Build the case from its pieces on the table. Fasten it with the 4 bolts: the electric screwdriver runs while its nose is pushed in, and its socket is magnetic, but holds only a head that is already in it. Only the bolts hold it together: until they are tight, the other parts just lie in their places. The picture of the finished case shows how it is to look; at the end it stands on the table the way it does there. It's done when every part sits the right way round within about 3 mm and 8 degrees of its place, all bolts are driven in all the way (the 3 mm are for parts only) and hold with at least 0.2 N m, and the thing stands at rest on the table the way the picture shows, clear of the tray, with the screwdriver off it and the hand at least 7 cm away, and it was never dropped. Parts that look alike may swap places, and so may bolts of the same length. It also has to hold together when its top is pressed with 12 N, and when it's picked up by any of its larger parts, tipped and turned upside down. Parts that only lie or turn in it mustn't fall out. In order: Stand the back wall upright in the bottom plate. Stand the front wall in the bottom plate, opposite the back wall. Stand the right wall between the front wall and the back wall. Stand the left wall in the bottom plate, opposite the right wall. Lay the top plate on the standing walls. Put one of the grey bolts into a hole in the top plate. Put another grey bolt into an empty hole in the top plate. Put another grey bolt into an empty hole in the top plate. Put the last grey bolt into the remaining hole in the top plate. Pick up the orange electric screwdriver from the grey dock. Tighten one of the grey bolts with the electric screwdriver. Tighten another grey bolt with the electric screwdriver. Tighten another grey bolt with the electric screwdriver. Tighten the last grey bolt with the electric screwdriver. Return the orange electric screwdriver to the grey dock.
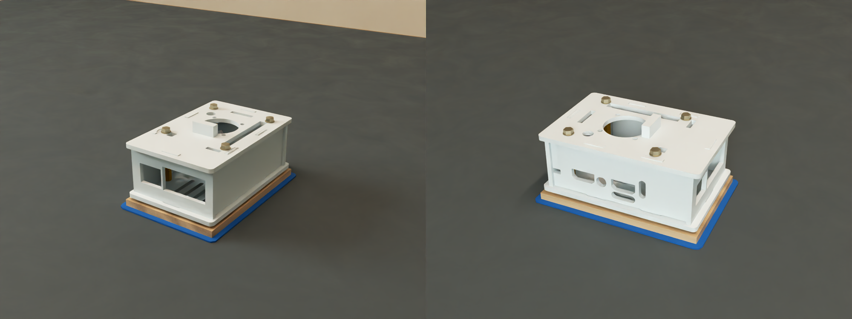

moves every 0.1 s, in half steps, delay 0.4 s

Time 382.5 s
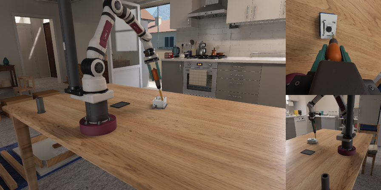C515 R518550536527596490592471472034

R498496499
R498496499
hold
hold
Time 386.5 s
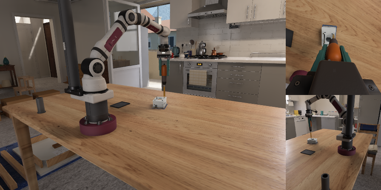C515 R530545547500600498596500471034

R502506501
R500506500
R500506500
hold
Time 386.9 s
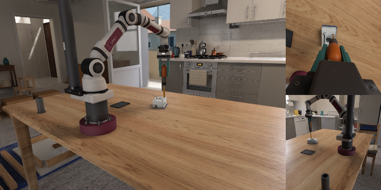C515 R530546547500600498596500471034

R501508498
R499510497
R499510497
R498510499
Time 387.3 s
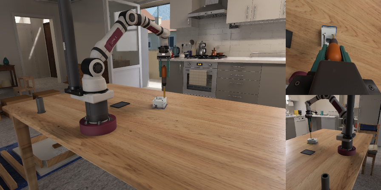C515 R530547547500600498596500471034

R500510500
R500510500
hold
hold
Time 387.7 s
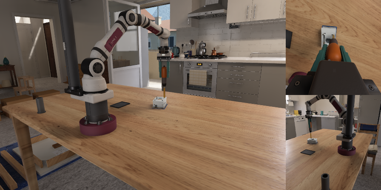C515 R530548547500600498596500471034

hold
hold
hold
hold
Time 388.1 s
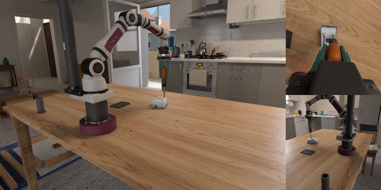C515 R530548547500600498596500471034

hold
hold
R500510500
hold
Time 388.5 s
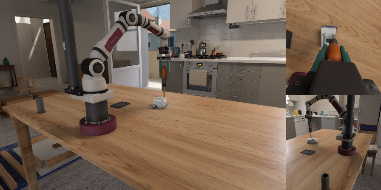C515 R530548547500600498596500471034

hold
hold
R498510499
hold
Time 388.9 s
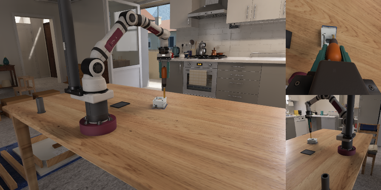C515 R531548547500600498596500471034

hold
hold
hold
hold
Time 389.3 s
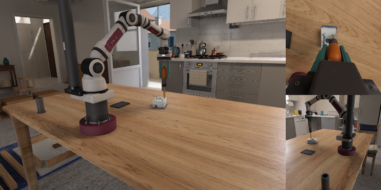C515 R530549547500600498596499471034

hold
hold
hold
hold
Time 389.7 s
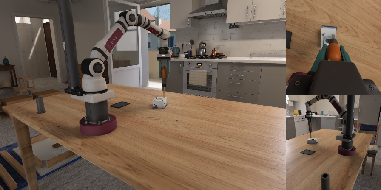C515 R530549547500600498596499471034

hold
hold
hold
hold
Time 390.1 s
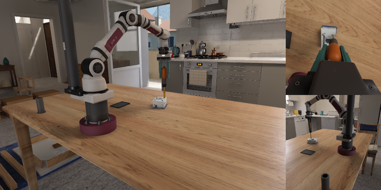C515 R530549547500600498596499471034

hold
hold
R498508499
hold
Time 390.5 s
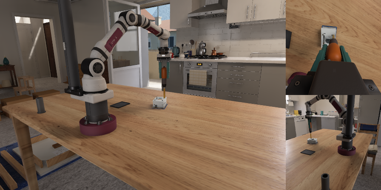C515 R530549547500600498596499471034

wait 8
R489506503497500494500
R475500507493500480500
R464502509489500471500
R460508509489500468500
R462510510489500468500
R464512509490500469500
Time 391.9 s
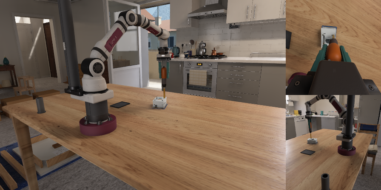C515 R530549548503600497596497471034

R473510507492500477500
R484504504497500489500
R495500501499500497500
R496496500
